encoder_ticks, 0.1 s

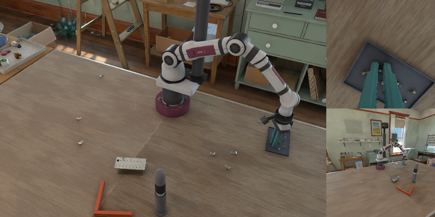R joints -86 58 74 -15 56 -53, 37 497 775, 0 0 -100, -84 -55 0, 8. Camera 989 458 1718, -66 -34 -67, -45 89 -1
1075,2707,2894,1879,2685,1449,8

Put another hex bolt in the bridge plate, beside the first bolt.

1074,2709,2894,1880,2681,1450,0
